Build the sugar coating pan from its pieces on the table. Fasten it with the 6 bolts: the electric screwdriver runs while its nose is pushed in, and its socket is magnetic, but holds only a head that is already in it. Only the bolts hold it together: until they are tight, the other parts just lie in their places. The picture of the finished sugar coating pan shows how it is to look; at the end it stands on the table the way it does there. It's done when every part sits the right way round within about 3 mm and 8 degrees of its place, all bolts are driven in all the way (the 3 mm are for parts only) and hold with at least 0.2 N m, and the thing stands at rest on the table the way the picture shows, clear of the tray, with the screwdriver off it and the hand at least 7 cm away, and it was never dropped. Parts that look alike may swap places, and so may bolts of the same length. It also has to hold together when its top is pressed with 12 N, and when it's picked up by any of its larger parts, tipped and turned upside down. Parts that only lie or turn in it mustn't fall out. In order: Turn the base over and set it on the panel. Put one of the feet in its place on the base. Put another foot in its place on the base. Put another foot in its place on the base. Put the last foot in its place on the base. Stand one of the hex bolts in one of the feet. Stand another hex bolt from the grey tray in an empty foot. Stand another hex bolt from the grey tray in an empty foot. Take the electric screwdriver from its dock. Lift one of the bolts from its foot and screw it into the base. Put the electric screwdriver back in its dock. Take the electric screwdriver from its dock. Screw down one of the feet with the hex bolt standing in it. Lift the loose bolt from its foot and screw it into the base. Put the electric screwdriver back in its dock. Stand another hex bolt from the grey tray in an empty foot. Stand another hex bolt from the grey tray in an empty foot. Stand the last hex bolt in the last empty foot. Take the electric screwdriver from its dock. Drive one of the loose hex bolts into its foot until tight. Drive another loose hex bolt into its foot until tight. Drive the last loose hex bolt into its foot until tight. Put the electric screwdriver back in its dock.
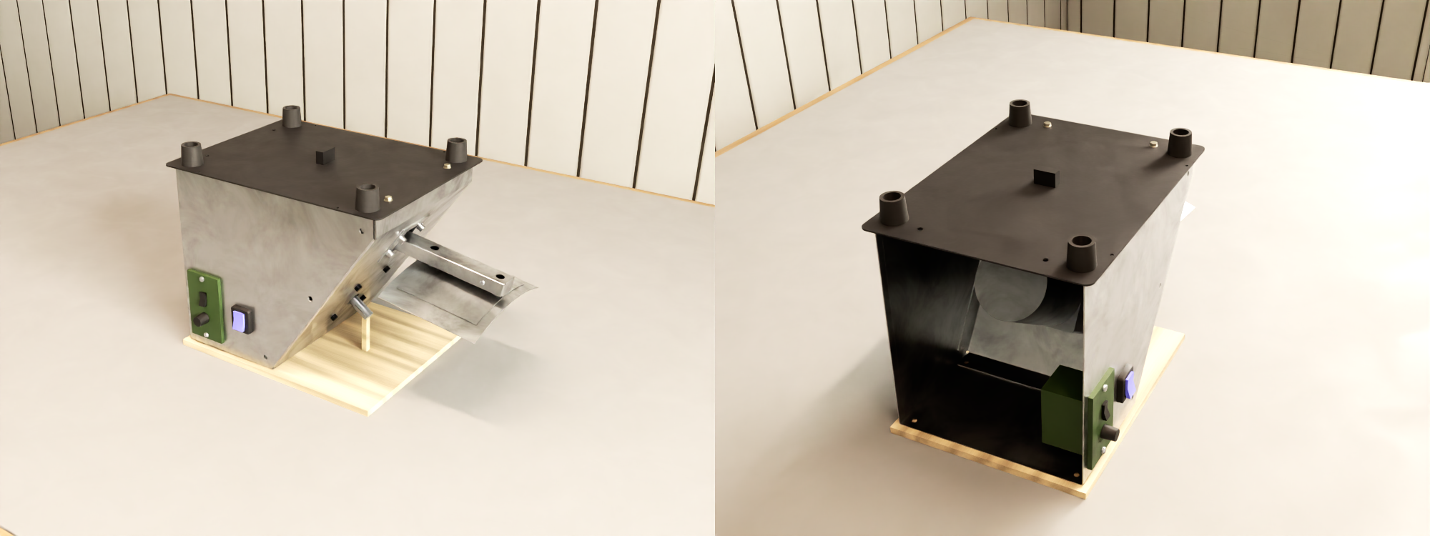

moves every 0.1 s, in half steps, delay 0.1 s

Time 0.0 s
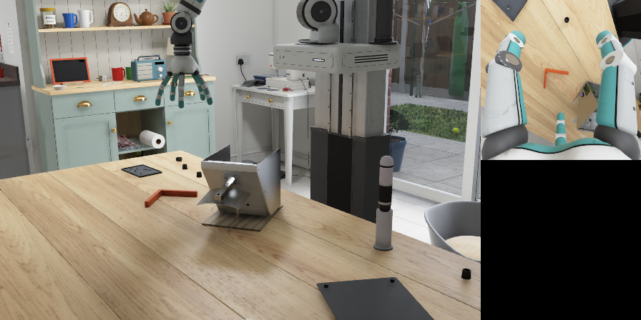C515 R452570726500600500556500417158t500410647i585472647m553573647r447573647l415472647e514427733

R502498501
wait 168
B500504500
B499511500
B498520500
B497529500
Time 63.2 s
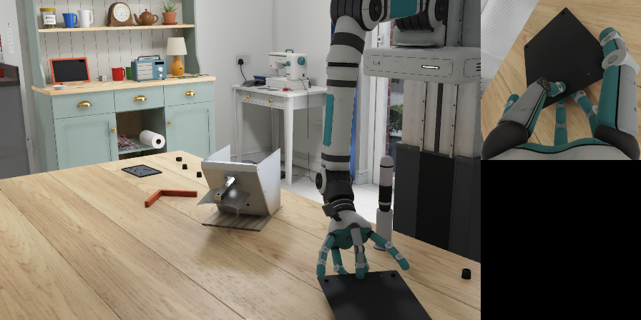C515 R561636527511559420492581559004t500500642i589471645m509512645r491513644l411471645e568500594

R501470496504500501500t500504498m500491496r500491496
R502460494504500501500t500503498m500492496r500492496
R503456495507500500500r500493497
R502454494509500501500m500493497
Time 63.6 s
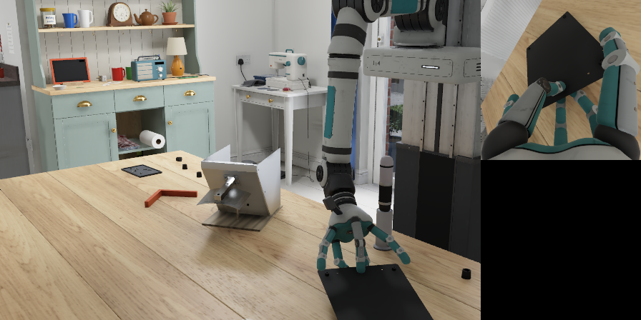C515 R561631526510561421492579560005t500500642i589471645m509512645r491512644l411471645e569494594

R500452493510500502500m501493497
R500448493512500501500r499494497
R500444493513500502500
R499444494515500503500m500494497
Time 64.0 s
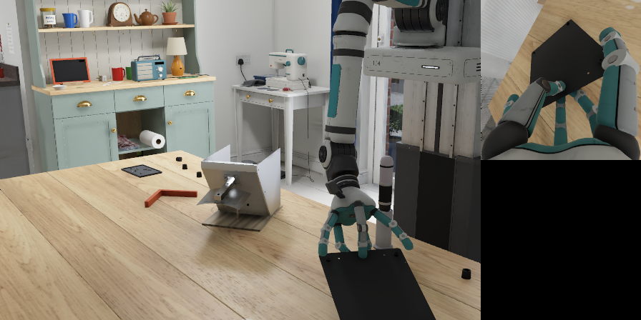C515 R561622524510567426491574566005t500499643i589471645m510512645r491512644l411471645e572482594

R499446494516500501500
R502446494516500501500
R505446493518500503500r500495498
R505446496520500502500
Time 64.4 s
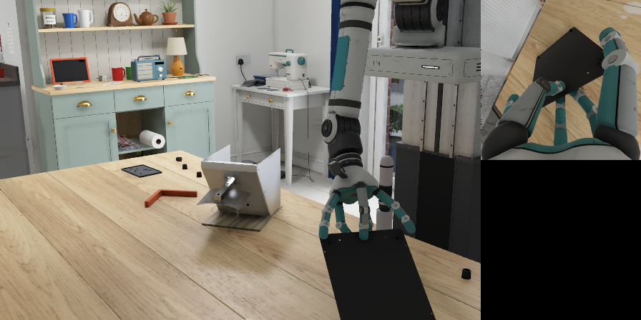C515 R561611523508575434490566574005t500499643i589471645m510512645r490512644l411471645e577469595

R504448498520500502500
R501454498520500502500
R500460500520500502500
R501464503519500504500m500495498
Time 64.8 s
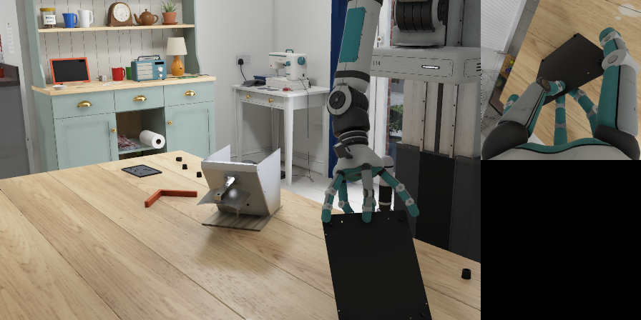C515 R562601522507584447489554584005t500499643i589471645m510512645r490512644l411471645e583458597

R501470506518500503500t500505497
R501472506518500503500
R501476506518500503500
R500476507519500501500
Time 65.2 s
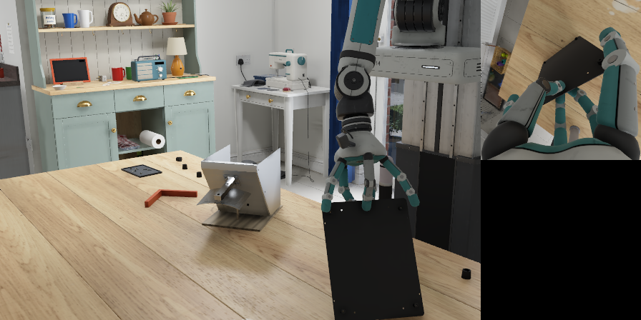C515 R561595522505591459488542590006t500498643i589471645m510512645r490512644l411471645e587453598

R500480510520500502500t500506496
R500478510522500503500
R500478510524500504500
R500482510525500503500r501496498
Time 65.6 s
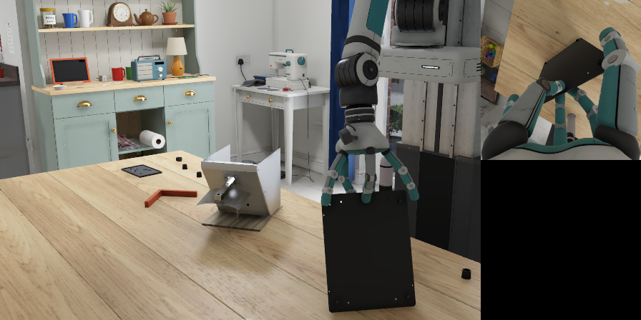C515 R561591524503597475487526596006t500498643i589471645m510512645r490511644l411471645e590451597

R498486510525500503500
R498488510522500503500
R500488510519500504500r501497499
R502492508518500503500t500507496
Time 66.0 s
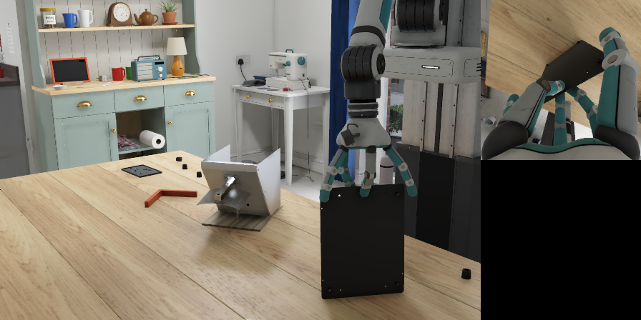C515 R561589525501599490487510599006t500498643i589471645m510511645r490511644l411471645e591453596

R501492506515500503500
R501488503t500507495m499496498r501496498
R501484503t500508495r501495498
R501482503m498496498
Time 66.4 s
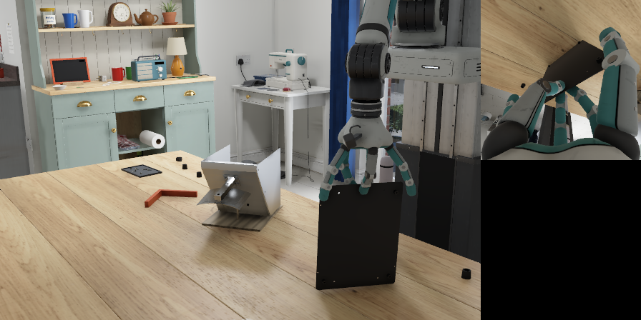C515 R561588526499600500487500599006t500498644i589471645m510511645r490512645l411471645e592454594

R501482503
R501486503r502495498
R501490503
hold
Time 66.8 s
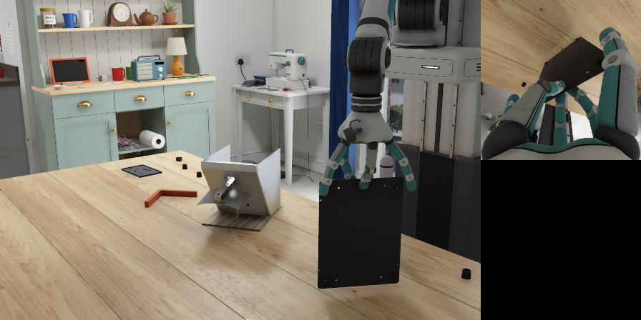C515 R561585526499600500487500599006t500499644i589471645m510512645r490512645l411471645e593453595

Rr502495497
hold
Rt500508495
hold
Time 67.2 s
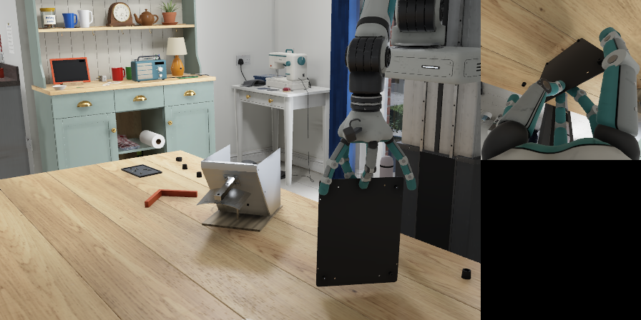C515 R561585526499600500487500599005t500499644i589471645m510512645r490512645l411471645e593453595

hold
Rm498495498
hold
Rt500508494
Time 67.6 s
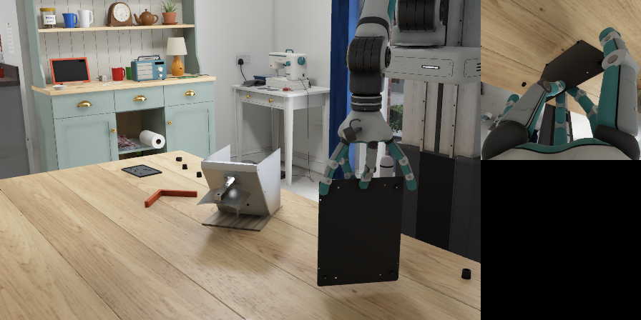C515 R561585526499600500487500599005t500499644i589471645m510512645r490512645l411471645e593453595

Rt500509494
hold
hold
Rr503495497
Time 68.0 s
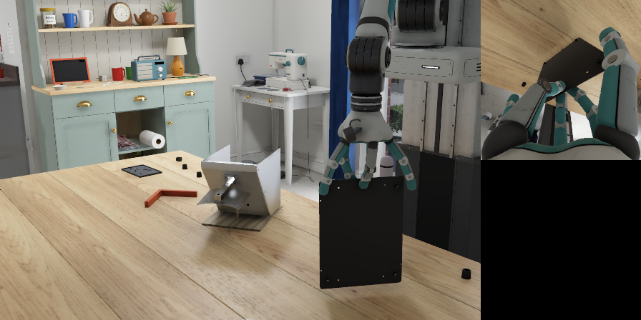C515 R561585526499600500487500599005t500499644i589471645m510512646r490512645l411471645e593453595

hold
hold
hold
Rm497495497
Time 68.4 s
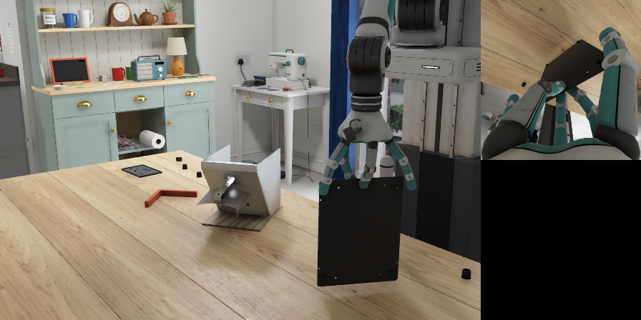C515 R561585526499600500487500599005t500499644i589471645m510512646r491512645l411471645e593453595

hold
Rr502495498
hold
hold
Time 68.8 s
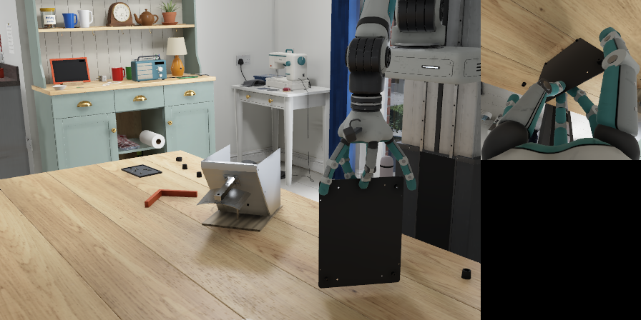C515 R561585526499600500487500599005t500499644i589471645m510512646r490512645l411471645e593453595

hold
Rr503494497
hold
hold
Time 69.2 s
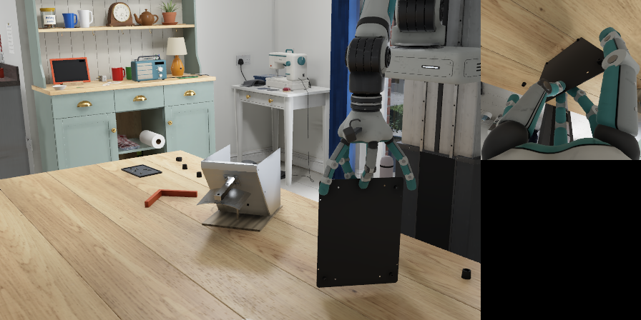C515 R561585526499600500487500599005t500500643i589471645m510512646r490513646l411471645e593453595

Rr503495497
Rt500509494
Rm498495498
hold
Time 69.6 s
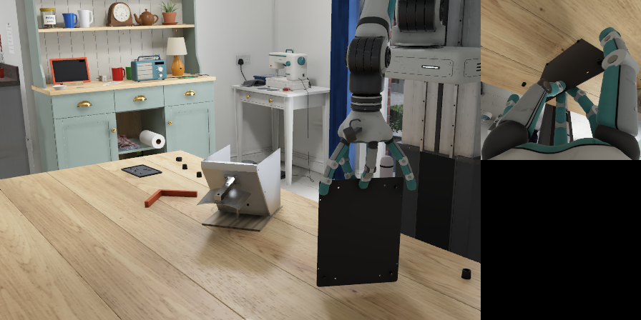C515 R561585526499600500487500599005t500500643i589471645m510512646r491513646l411471645e593453595

hold
Rm497494497
Rr503494497
hold
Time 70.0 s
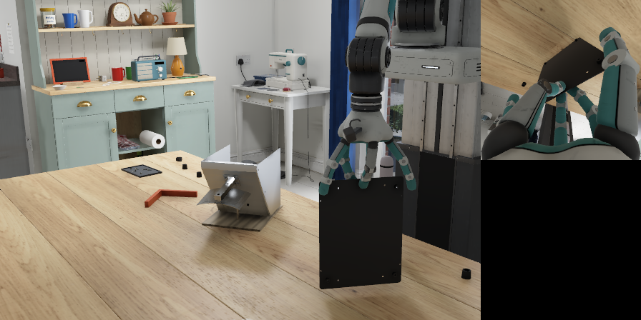C515 R561585526499600500487500599005t500500643i589471645m510513646r491513646l411471645e593453595

hold
hold
hold
hold
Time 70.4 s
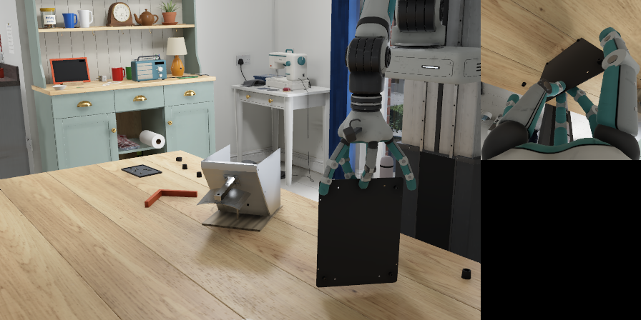C515 R561585526499600500487500599005t500500643i589471645m510513646r491513646l411471645e593453595

hold
hold
hold
Rt501509494
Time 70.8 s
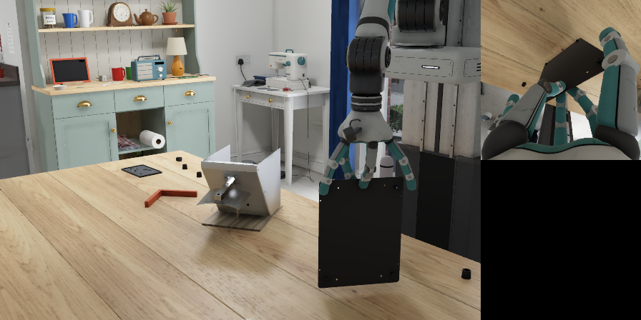C515 R561585526499600500487500599005t500500643i589471645m510513646r491513646l411471645e593453595

Rt501509494
Rt501509494
Rt501509494
Rt501509494
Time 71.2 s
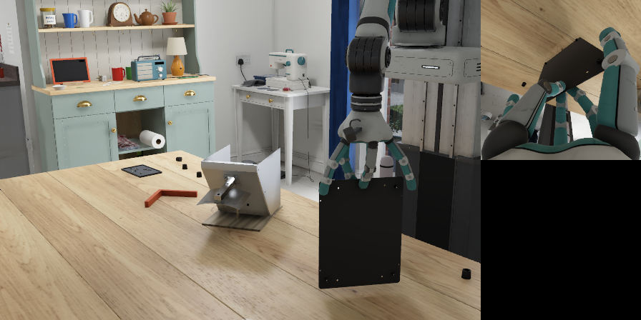C515 R561585526499600500487500599005t500500644i589471645m510513646r491513646l411471645e593453595

Rt501509494
R495494504500498500500t501509494
R479494510500490500500t501509494
R461494514500480500500
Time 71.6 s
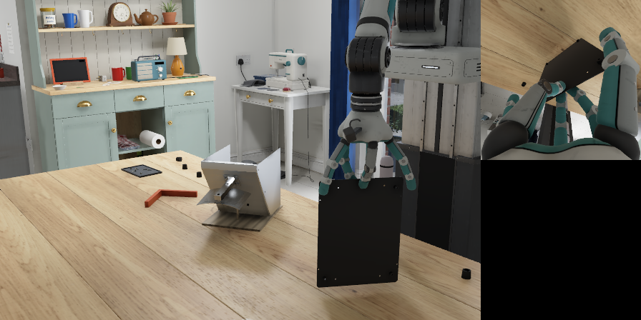C515 R560585526499600500486500599005t500500644i589471645m510513646r491513646l411471645e592453595

R450496516500472500500t501509494r503494496
R447496517500466500500t501509494
R447494517500462500500t501509494
R451494517500460500500t501509494
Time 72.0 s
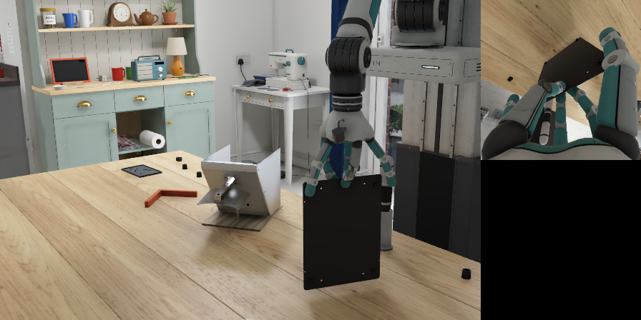C515 R550585529500600500467500594005t500500644i589471645m510513646r491513646l411471645e588455596

R454494517499460502500t501509494
R456494518499460502500t501509494
R454492517500462500500t501509494
R454494517500462500500t501509494
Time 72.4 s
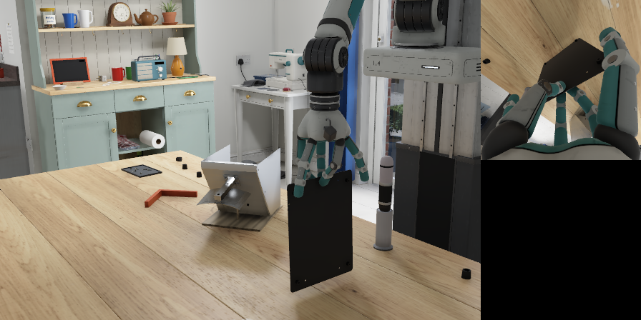C515 R539585533500600500437500578005t500500644i589471645m510513646r491513645l411471645e581457599

R454494517500460500500t501509494
R453494519500460500500t501509493
R451494517500460500500t501509493
R450496516499462502500t501509493
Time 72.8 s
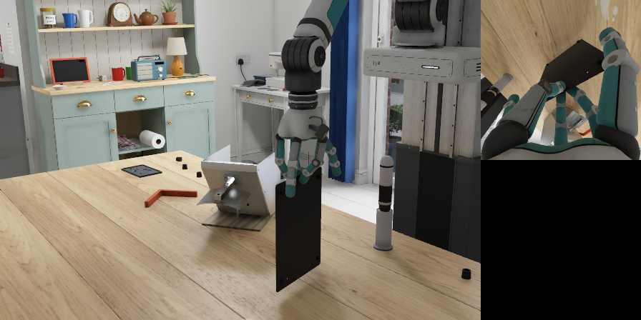C515 R530585535500600500419500559005t500500644i589471645m510513646r491513646l411471645e578458600

R447496517499464502500t501509494r502494497
R447496517500470500500t501509494
R454498514500480500500t501509494
R464500514502488501500t501509494
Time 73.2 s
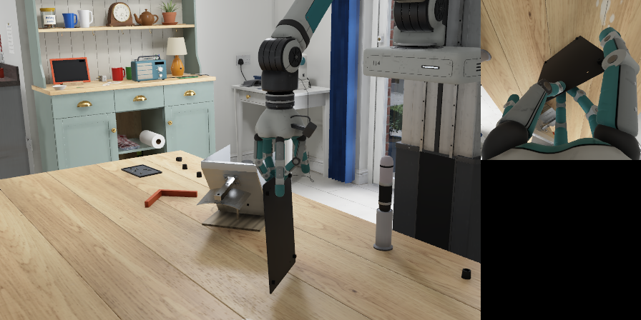C515 R518585538500600500407500536005t500500643i589471645m510513646r491513646l411471645e572462602

R473502511t501510494
R479504510t501510494
R482506509t501510493
R483502507t501509493
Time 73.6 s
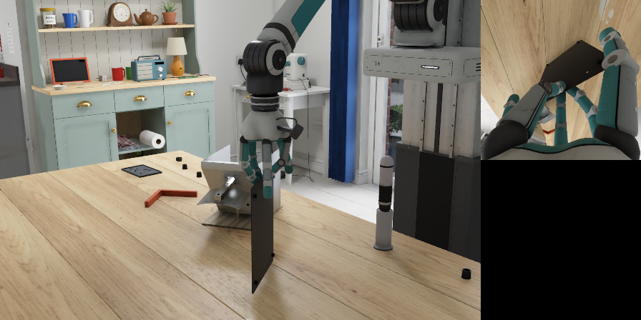C515 R511587540500600501405500531005t500500644i589471645m509513646r491513646l411471645e569466602

R489498505t501509493
R495498504t501509494
Rt501509494
R498496503t501509494
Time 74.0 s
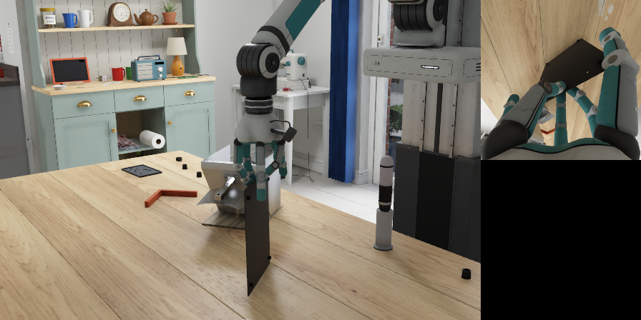C515 R509588541500600501405500531005t500500643i589471645m509513646r491513646l411471645e568468603

Rt501509493
Rt501509493
Rt501509494
Rt501509494
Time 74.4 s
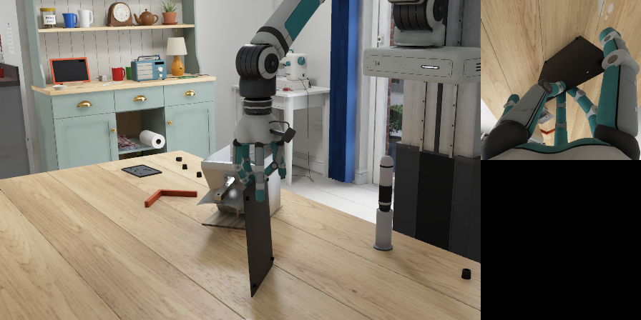C515 R508588541500600501405500531005t500500643i589471645m509513646r491513646l411471645e567469603

Rt501509494
Rt501509494
Rt501509494
Rt501509494
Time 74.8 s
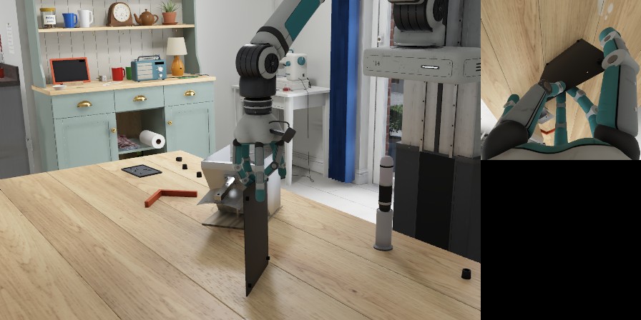C515 R508588541500600501405500531005t500500644i589471645m509513646r491513646l411471645e567469603

Rt501509493
Rt501509493
Rt501509494
Rt501509494
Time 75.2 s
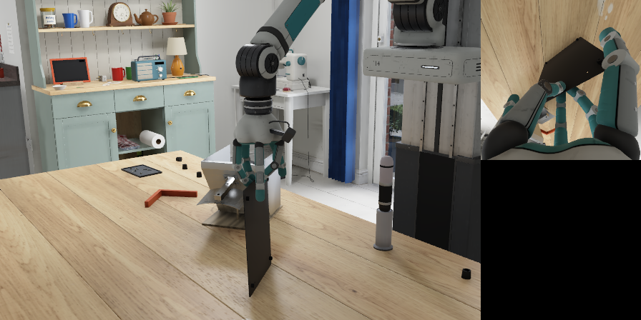C515 R508588541500600501405500531005t500500643i589471645m509513646r491513646l411471645e567469603

Rt501509494
Rt501510494
Rt501509494
Rt501509494r502493497
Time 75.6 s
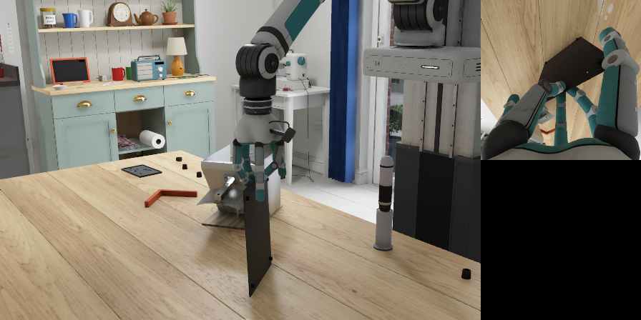C515 R508588541500600501405500531005t500500644i589471645m509513646r491513646l411471645e567469603

Rt501509493
Rt501509493
Rt501509494
Rt501509494
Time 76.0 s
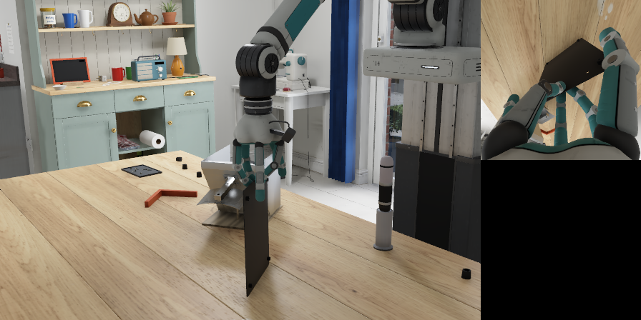C515 R508588541500600501405500531005t500500643i589471645m509513646r491513646l411471645e567469603

Rt501509494
Rt502510493
Rt502510493
Rt502510493
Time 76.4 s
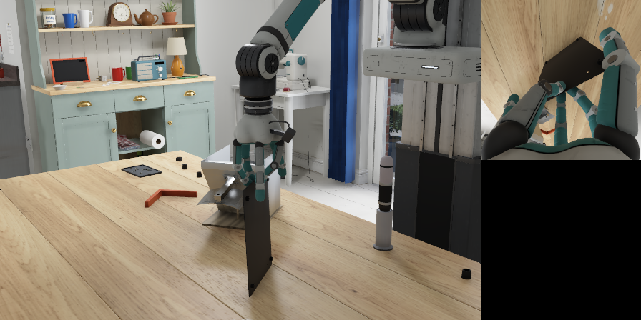C515 R508588541500600501405500531005t500500644i589471645m509513646r491513646l411471645e567469603

Rt502510493m498493497
Rt502510493
Rt502510493
Rt502510493
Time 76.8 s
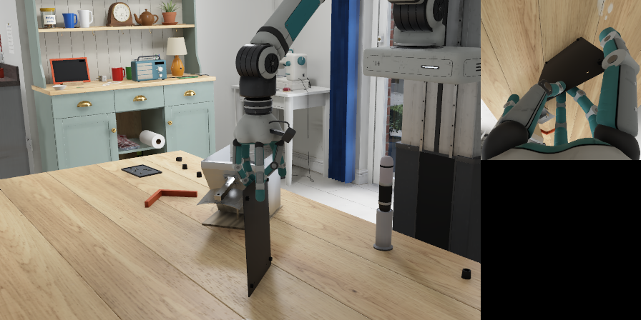C515 R508588541500600501405500531005t500500644i589471645m509513646r491513646l411471645e567469603

Rt502510493
Rt502510493
Rt502510493
Rt502510493
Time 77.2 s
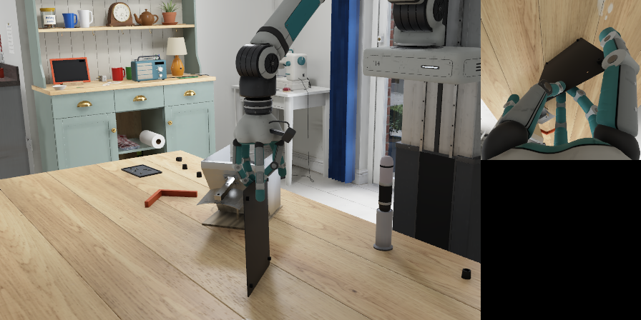C515 R508588541500600501405500531005t500500644i589471645m509513646r491513646l411471645e567469603

Rt502510493
Rt502510493
Rt502510493
Rt502510493
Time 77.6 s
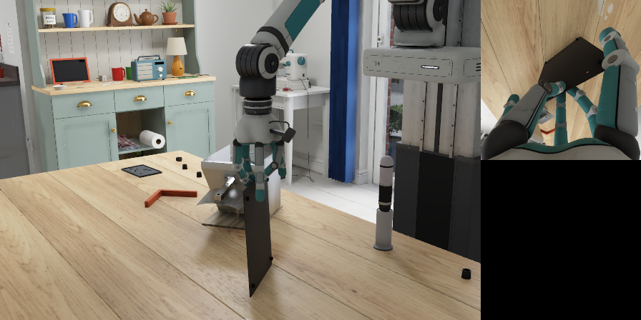C515 R508588541500600501405500531005t500500644i589471645m509513646r491513646l411471645e567469603

Rt502510493
Rt502510493
Rt502510493
Rt502510493
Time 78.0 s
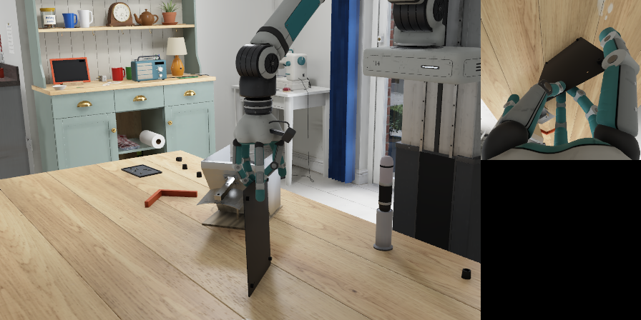C515 R508588541500600501405500531005t500500644i589471645m509513646r491513646l411471645e567469603

Rt502510493
R501496503t501506496m499496498r501496498
Rt500501500m500499500r500499500
Rt500499500m500501500r500501500
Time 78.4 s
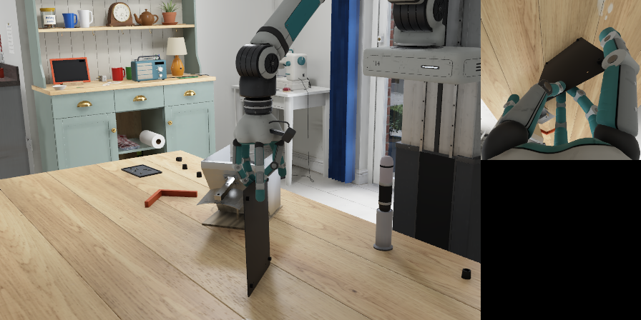C515 R508588541500600501405500531005t500500644i589471645m509513646r491513646l411471645e567469603

R502496504m501501500r499501500
Rt500499499
R502498504498500499500m501501500r499501500
Rt500496500m502503500r497503500
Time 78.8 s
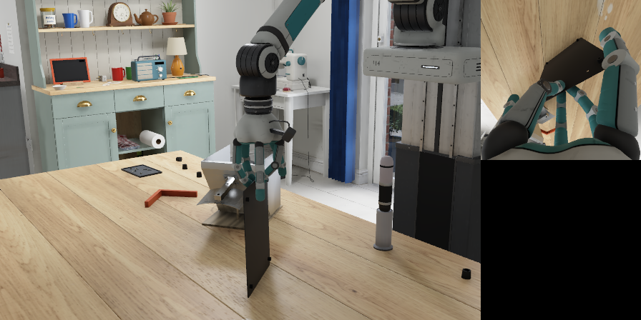C515 R508588541500600500405500531009t500498644i589471645m510514647r490514646l411471645e567468603

hold
Rt500494501i508497496l492497496
Rt500490502i515495491m501500500l485495491
Rt500491502i516495490m499499500r500499500l484495490
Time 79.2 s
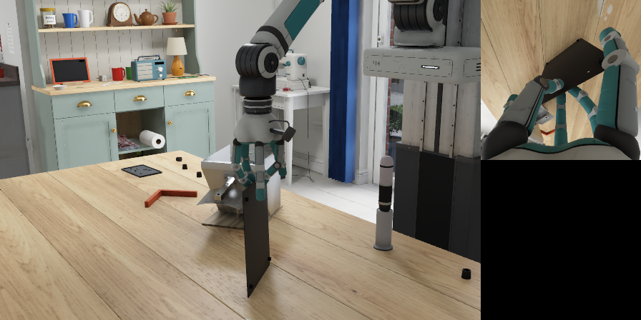C515 R508588541500600500405500531015t500494644i590471644m512517647r488517646l410471644e567468603

R498500503t500493502i513496491m499498500l487496491
R495502504t500497501i509497493r501498501l491497493
R495504504i506498495r502498500l494498495
R498506503t500499500m499499500r502497500
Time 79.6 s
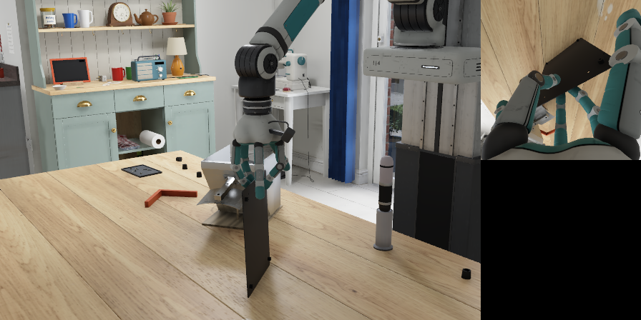C515 R508588541500600500405500531020t500485646i607465634m511516647r488516646l393465634e567469603

R499508504
R501506506m499499500
Rm499499500
R501500503i501500499m499499500l499500499
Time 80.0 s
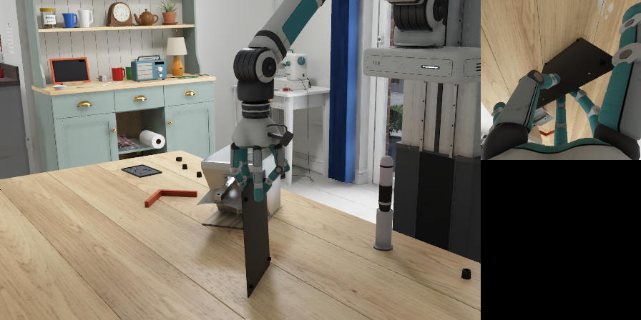C515 R507590541500600500405500531018t500484647i611464631m511515647r490514646l390464631e566470603

Rt500501500i502499498m499499500l498499498
Rt500504500m497496500r503497500
Rt500505500m497495500r503496500
Rt500505500m497495500
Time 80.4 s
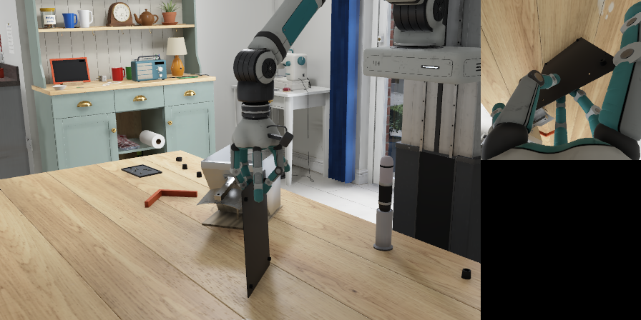C515 R507590541500600500405500531016t500485647i612464630m510513647r490513647l388464630e566471603

Rt500505500m496495499r503496500
Rt500505500m496495499r503496500
Rt500505500m495494501r503496500
Rt500505500r505495502
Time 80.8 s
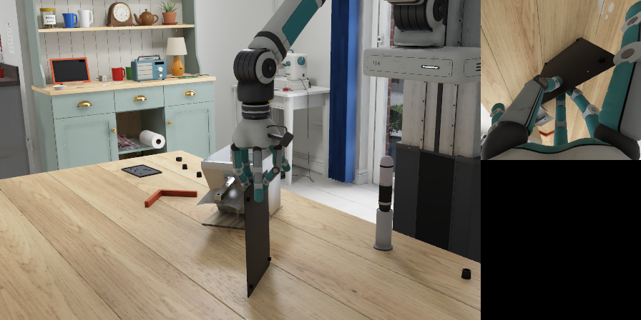C515 R507590541500600500405500531004t500491647i612463629m507508647r493509647l388463629e566471603

Rt500502499m497497499r505495501
Rt500505496i499501502m495495494r505496495l501501502
Rt500509494i495502504m493492492r507493491l505502504
Rt500511493i494502505m492491491r507493490l506502505
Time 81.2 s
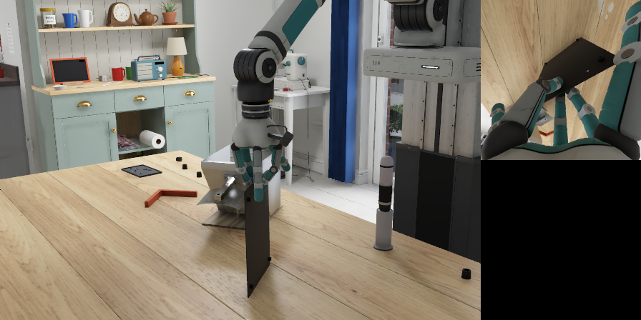C515 R507590541500600500405500531001t500493647i612463629m506506649r494507650l388463629e566471603

Rt500509494i494502505r507493493l506502505
Rt500510495i494502505r507492494l506502505
Ri494502505l506502505
Ri494502504l506502504
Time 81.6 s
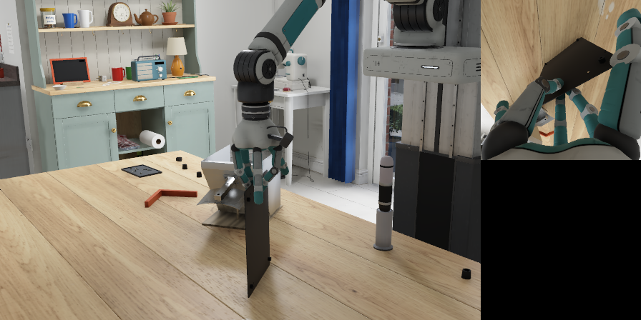C515 R507591541500600500405500531000t500494646i605466636m506507647r494507647l395466636e566471603

Ri494502504m492490493l506502504
Ri493502504r508491493l507502504
Ri493502504l507502504
Ri493502504l507502504
